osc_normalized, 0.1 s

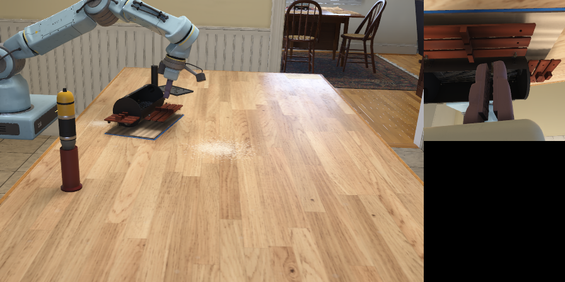R 651 -183 109, -23 1 -97, -1 -100 -1, 6. Base. Camera 844 -1648 488, -3 94 -34, 100 4 3

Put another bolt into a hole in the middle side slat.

[-0.029, -0.067, -0.054, 0.005, 0.066, -0.092, 0.90, 0.000, 0.000, 0.000]
